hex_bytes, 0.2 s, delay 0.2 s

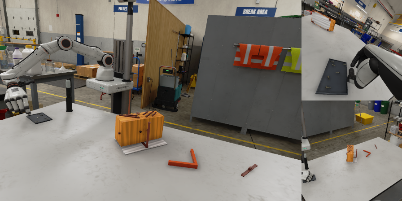R -702 463 971, 36 93 -12, 54 -31 -78, 0, tips 24 53 154, 26 81 157, 9 62 105, -14 57 94, -30 55 85. Base. Camera 503, 3 30 95, 100 -10 0

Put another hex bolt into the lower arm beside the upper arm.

8497C185F9678426DAFFF800800800800800800800800800800800800800800800800800800
